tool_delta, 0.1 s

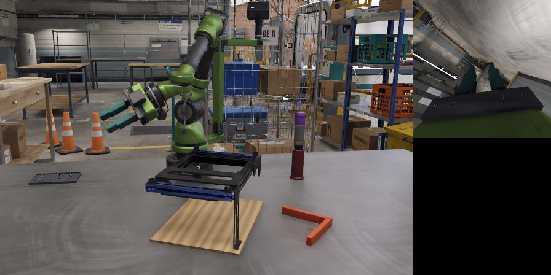R -255 189 1006, -86 46 -21, 50 71 -50, 30. Camera 431, 0 22 97, 100 0 0

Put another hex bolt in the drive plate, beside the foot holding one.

R517486518496506517500
